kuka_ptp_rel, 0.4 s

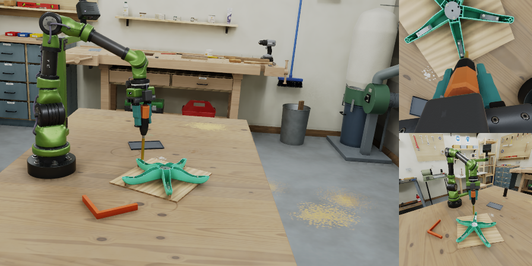R joints 51 -5 60 118 -22 69 33, 326 37 203, 12 -10 -99, -67 -74 0, 36. Camera 527 -1404 626, 1 95 -30, 100 2 7

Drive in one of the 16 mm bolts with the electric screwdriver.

PTP_REL {A1 -0.47, A2 2.44, A3 1.88, A4 -0.83, A5 -2.63, A6 -0.15, A7 3.66}
GRIP(25.8)
